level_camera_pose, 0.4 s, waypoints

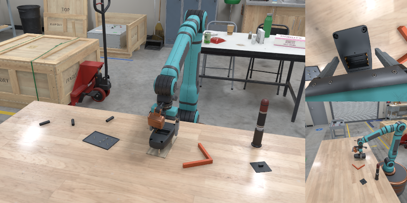R 59 712 1139, 0 100 0, 94 0 -35, 110. Camera 787, 1 44 90, 100 -1 0
R515678535500600500594500465110

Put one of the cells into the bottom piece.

R499665541499600500596500473110
